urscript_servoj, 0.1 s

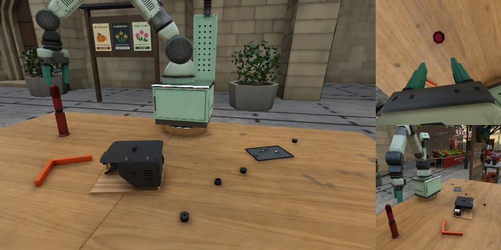R joints 68 33 9 99 -14 45 -122, 229 -486 259, -4 -11 -99, -95 32 0, 60. Camera 934 229 353, -92 -21 -32, -22 97 0
servoj([1.1819, 0.5689, 0.1538, 1.7354, -0.2403, 0.7841, -2.1356])
rq_move(92)

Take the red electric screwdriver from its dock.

servoj([1.2803, 0.6478, 0.1746, 1.5785, -0.1714, 0.9047, -2.2219])
